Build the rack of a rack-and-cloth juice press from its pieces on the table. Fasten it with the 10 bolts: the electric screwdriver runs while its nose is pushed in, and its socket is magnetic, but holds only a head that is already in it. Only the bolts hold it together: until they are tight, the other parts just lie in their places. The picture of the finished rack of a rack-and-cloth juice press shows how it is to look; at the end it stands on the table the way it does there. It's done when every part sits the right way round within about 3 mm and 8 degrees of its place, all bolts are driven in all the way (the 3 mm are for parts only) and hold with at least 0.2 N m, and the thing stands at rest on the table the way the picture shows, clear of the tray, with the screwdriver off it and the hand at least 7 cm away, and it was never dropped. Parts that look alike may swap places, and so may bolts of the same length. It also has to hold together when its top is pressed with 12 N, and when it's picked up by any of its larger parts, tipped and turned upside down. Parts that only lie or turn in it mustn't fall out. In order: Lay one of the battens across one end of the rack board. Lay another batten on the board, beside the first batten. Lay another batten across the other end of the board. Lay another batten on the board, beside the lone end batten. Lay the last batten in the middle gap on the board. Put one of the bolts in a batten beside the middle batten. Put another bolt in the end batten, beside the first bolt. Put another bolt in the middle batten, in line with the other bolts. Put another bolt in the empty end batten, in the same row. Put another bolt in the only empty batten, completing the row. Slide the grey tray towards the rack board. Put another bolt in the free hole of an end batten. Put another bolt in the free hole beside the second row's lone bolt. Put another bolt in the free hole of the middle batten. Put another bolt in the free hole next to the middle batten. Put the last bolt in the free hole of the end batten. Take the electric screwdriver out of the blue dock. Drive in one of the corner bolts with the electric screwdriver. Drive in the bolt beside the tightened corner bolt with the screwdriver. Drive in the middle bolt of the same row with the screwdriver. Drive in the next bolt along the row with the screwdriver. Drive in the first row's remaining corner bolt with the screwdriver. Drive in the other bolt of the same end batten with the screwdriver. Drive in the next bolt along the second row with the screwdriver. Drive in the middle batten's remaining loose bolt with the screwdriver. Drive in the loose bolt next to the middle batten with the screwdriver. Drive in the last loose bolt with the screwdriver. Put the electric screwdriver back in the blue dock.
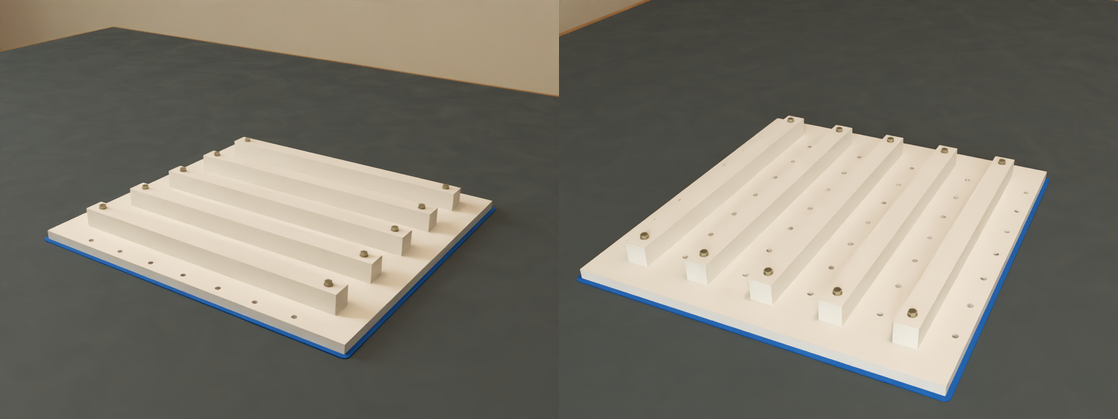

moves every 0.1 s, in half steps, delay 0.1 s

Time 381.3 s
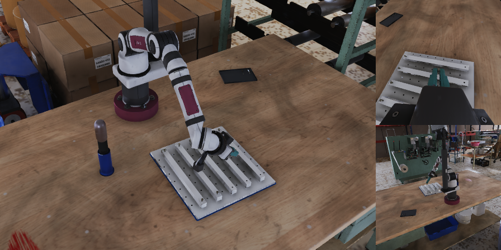C540 R545721473550570551561513422006

R487512405485520479500
R491522421486516487500
R496530448492510493500
R500528473
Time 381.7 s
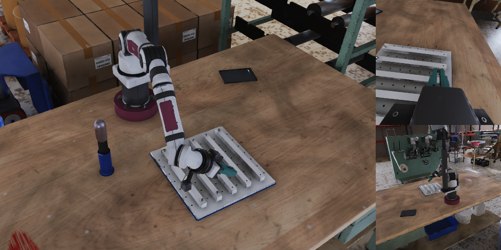C540 R542723454566565538552498414006

R503522492497502499500
R500514500
hold
R500502500
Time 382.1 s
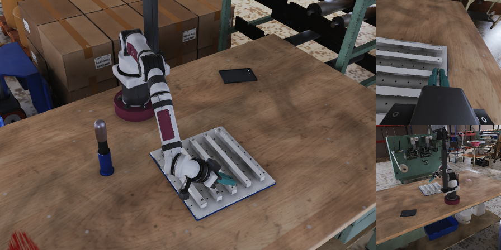C540 R542727451568564535550495413006

hold
hold
hold
hold
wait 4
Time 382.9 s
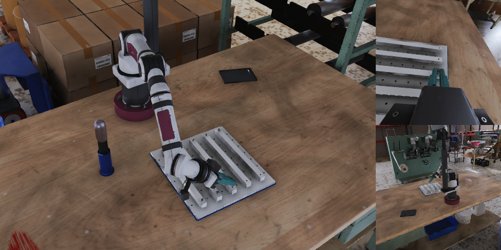C540 R542728451568565535550495413006

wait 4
R500504500
R499508498
R499510498
R499510498
R500510500
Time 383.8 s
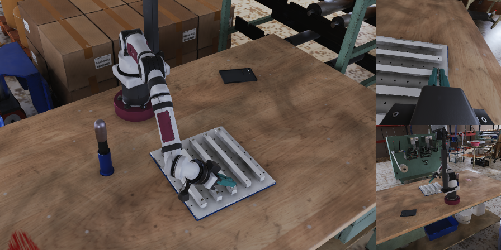C540 R542729451568565535550495413006

R500510500
R500510500
R500510500
hold
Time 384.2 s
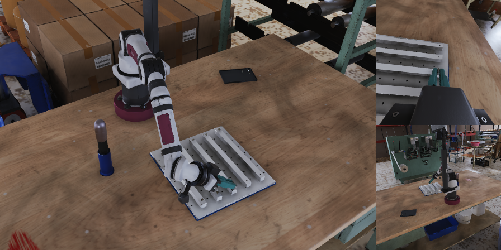C540 R542731451568565535550495413006

R500504500500500500514
R500502500500500500507
hold
hold
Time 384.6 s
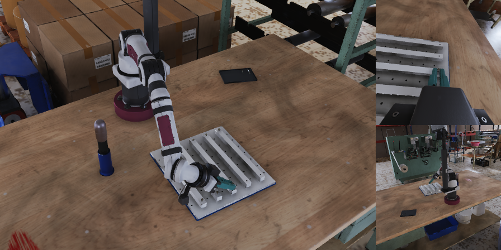C540 R542732451568565535550495413006

hold
hold
hold
hold
